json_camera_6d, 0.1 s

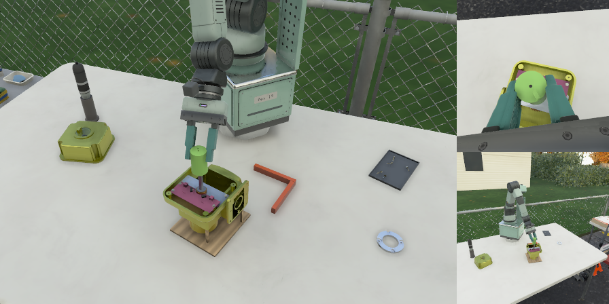R -64 8 880, -13 99 0, -98 -13 15, 35. Camera 810, 0 -76 -65
{"arm": {"position": [-0.064, 0.008, 0.880], "rotation": [-0.146, -0.019, -0.989, -0.981, -0.127, 0.147], "gripper": 0.035}}

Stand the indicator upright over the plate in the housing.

{"arm": {"position": [-0.064, 0.009, 0.880], "rotation": [-0.152, -0.020, -0.988, -0.979, -0.132, 0.154], "gripper": 0.001}}
